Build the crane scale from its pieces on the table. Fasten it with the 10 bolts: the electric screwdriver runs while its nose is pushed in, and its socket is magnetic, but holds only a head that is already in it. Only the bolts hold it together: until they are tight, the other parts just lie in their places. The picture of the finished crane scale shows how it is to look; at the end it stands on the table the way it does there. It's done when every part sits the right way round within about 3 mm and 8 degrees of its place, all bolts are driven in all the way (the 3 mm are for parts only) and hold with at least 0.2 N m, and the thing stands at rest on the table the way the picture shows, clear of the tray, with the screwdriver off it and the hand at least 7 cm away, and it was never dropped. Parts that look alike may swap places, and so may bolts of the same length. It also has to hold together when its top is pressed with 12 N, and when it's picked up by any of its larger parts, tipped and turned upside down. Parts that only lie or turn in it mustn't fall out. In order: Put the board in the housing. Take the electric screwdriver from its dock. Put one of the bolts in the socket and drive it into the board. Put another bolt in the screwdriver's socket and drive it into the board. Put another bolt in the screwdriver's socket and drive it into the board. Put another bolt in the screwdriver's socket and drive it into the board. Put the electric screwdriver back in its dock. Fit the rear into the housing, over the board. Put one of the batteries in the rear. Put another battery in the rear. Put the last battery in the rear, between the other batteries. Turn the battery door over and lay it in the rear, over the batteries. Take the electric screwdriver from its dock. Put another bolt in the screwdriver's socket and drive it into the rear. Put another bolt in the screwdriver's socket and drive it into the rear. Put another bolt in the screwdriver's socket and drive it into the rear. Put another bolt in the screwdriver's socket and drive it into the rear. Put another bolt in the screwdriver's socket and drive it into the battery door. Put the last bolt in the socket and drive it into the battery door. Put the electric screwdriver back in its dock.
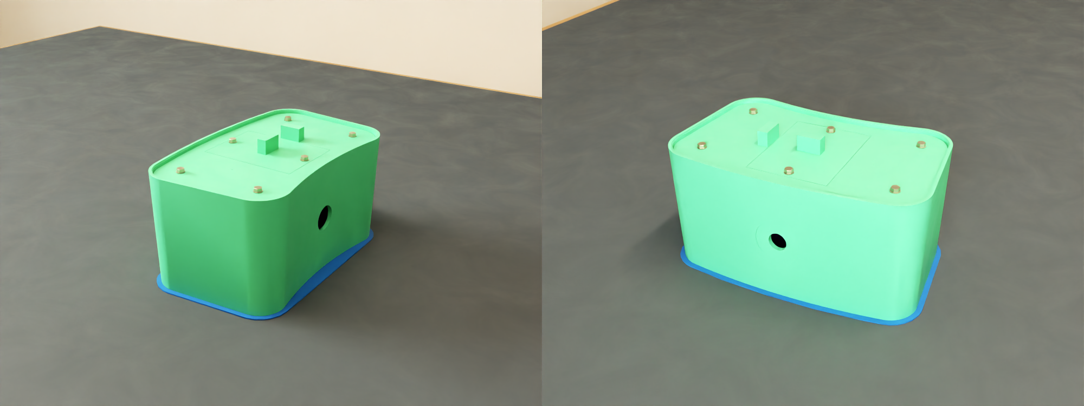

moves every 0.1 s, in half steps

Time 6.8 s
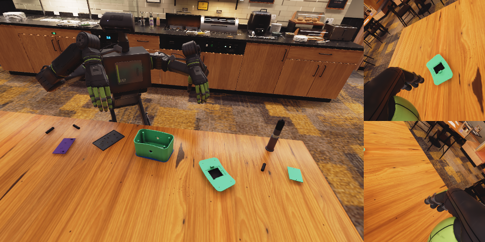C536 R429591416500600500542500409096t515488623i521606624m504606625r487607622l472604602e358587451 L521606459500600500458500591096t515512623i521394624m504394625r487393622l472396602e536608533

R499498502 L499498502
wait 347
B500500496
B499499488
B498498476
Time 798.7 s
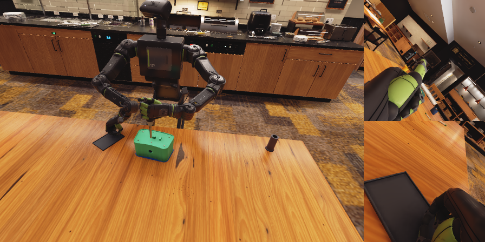C536 R411678463497600493401498513000t518539606i519552608m507544568r490541561l479540555e386622518 L458601434413491549548513587000t555400578i522461574m505465573r489466572l471454578e554605493

hold
R501500503
R498502503
R498504503
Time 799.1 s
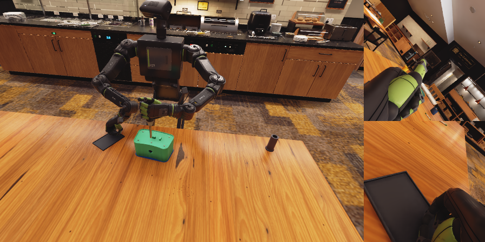C536 R411679463497600493401498513000t518539606i519552608m507544568r490541561l479540555e386623518 L458601434413491549548513587000t555400578i522461574m505465573r489466572l471454578e554605493

R499506502
R499504502
R501502503
R499498502
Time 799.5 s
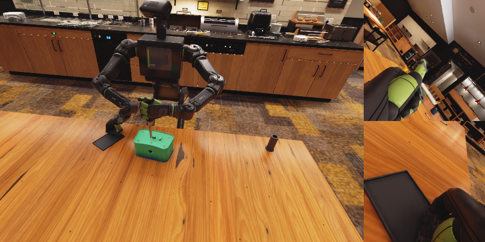C536 R411679463497600493401498513000t518539606i519552608m507544568r490541561l479540555e386623518 L458601434413491549548513587000t555400578i522461574m505465573r489466572l471454578e554605493

hold
hold
hold
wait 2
Rt500501500i500499499
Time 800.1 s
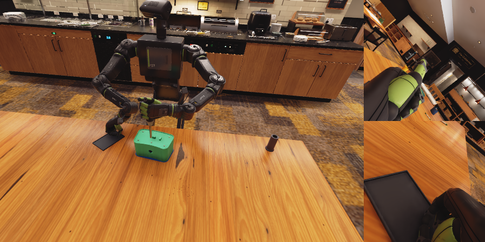C536 R411679463497600493401498513000t518539606i519552608m507544568r490541561l479540555e386623518 L458601434413491549548513587000t555400578i522461574m505465573r489466572l471454578e554605493

Rt500501500i500499500
Rt500498500i500502500
Rt500495500i499505500
Rt500494500
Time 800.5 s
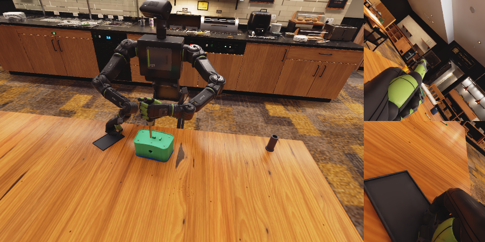C536 R411679463497600493401498513000t518536606i519555608m507544568r490541561l479540555e386623518 L458601434413491549548513587000t555400578i522461574m505465573r489466572l471454578e554605493

Rt500497500i499506500m500500502r500500502l500500501
hold
hold
hold
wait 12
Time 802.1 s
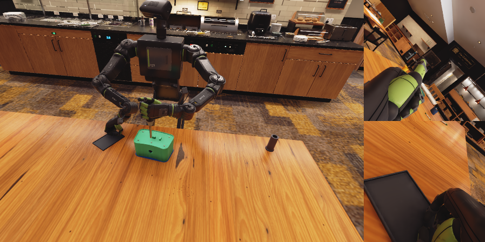C536 R411679463497600493401498513002t518535606i518560608m507544570r490541563l479540556e386623518 L458601434413491549548513587000t555400578i522461574m505465573r489466572l471454578e554605493

R501492503500498500500
R500470504500492500500e489480496
R499452502498482499500m500500502r500499501l500499501e475462492
R497460501498462499500r500500502l500499502
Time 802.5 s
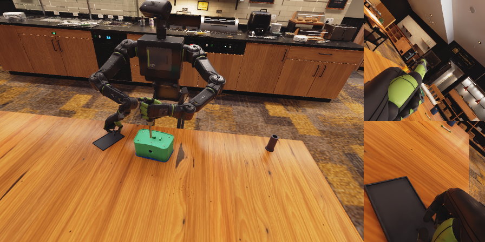C536 R411673462498600492400499502002t518535606i518560608m507544571r490541563l479540557e383619517 L458601434414491549548513587000t555400578i522461574m505465573r489466572l471454578e554605493

R499478502498442499500m500500502r500500502l500499503
R500488500498434499500m500500502r500500502l500500502e449474523
R498494499498432499500
R498496499499432497500m500500502
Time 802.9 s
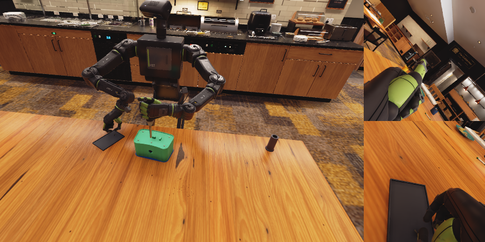C536 R411671462502600492409499459002t518534606i518560608m507543573r490541565l478539559e372613522 L458601434413491549548513587000t555400578i522461574m505465573r489466572l471454578e554605493

R500496500498432496500
R500496500498432496500e447474538
R499496502498432496500
R498496499498434496500
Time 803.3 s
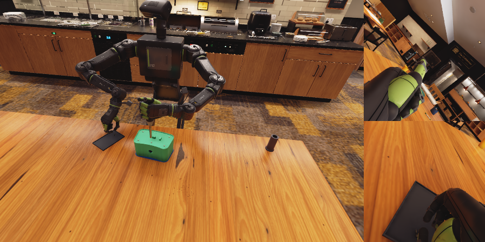C536 R411671462509599494447500415002t518534606i518560608m507543574r490541566l478539559e360608531 L458601434413491549548513587000t555400578i522461574m505465573r489466572l471454578e554605493

R498496499499434497500
R500496500499432497500e466474533
R501496498500432496500
R499496497500432496500
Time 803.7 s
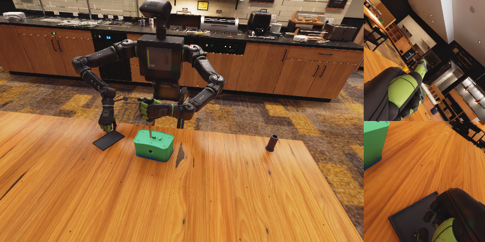C536 R411671462512599499490501401002t518534606i518560608m507543574r490541566l478539559e353603538 L458601434413492549548513587000t555400578i522461574m505465573r489466572l471454578e554605493

R499496497499434495500
R499496497500440496500e496466495
R499494497499446497500
R499494497499450497500
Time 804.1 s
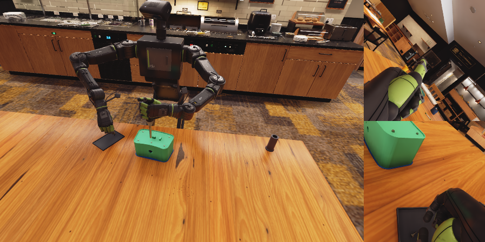C536 R411670461514599506540500408002t518534606i518560608m507543574r490541566l478539559e351597538 L458601434413492549548513587000t555400578i522461574m505465573r489466572l471454578e554605493

R499496497499450497500
R501496498499448497500
R503496499501444498500e521544484
R503496499501436498500
